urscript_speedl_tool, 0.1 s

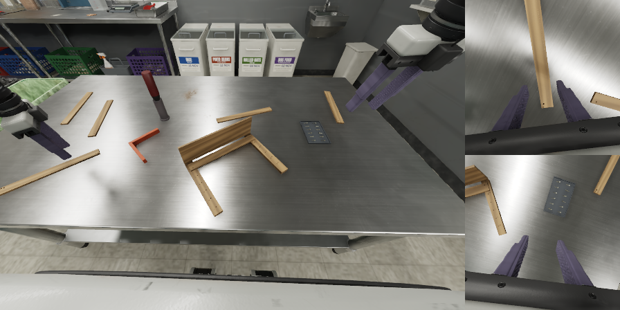R 343 231 359, -3 98 21, 99 0 15, 56. L -602 419 364, 0 100 0, -61 0 79, 56. Base. Head 2 51. Camera 485, 0 78 63, 100 0 0

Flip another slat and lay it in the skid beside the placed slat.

speedl(in_tool([0.000, 0.000, 0.000, 0.00, 0.00, 0.00]), a=5) # right
rq_move(143) # right
speedl(in_tool([-0.028, 0.004, 0.020, 0.00, 0.00, 0.00]), a=5) # left
rq_move(155) # left
set_base([0.000, 0.000, 0.00])
set_head([0.00, 0.00])
